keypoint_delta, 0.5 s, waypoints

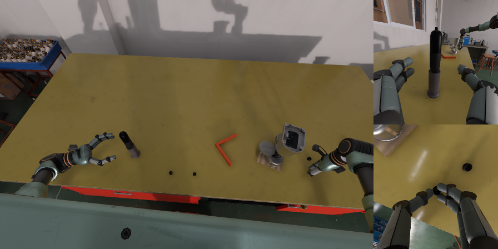R 575 757 232, 0 100 0, 85 0 53, 6, tips 0 -13 145, 12 11 147, -12 9 147. L -328 658 307, 95 -3 33, 33 0 -95, 89, tips 0 54 146, 12 -53 147, -12 -52 147. Base. Camera 799, 0 84 54, 100 0 0

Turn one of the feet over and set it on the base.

R486485360505501503495501497t500505498i500496498m500497499 L500500500501500495499500504t500500500i500500500m500500500 B500500500
